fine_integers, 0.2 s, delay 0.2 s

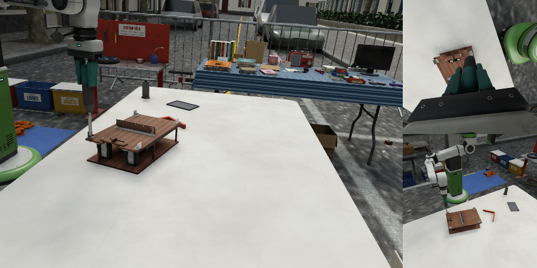R 600 -389 1027, 0 -1 -100, -95 31 0, 32. Base. Camera 1051 -1332 1266, -9 93 -36, 99 13 7
60034,-38859,102747,18496,-25363,76,3240,0,0,0

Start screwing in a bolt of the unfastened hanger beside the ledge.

59992,-38815,102535,18491,-25361,71,0,0,0,0
